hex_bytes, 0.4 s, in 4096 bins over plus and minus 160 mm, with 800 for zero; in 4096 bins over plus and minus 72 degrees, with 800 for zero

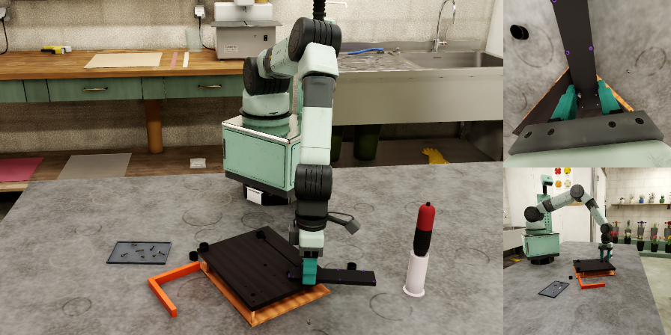R 126 647 893, 0 100 1, -6 1 -100, 41. Camera 712, 0 40 92, 100 0 0

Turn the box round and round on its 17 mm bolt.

81E7ED8017FC7FF692AD4
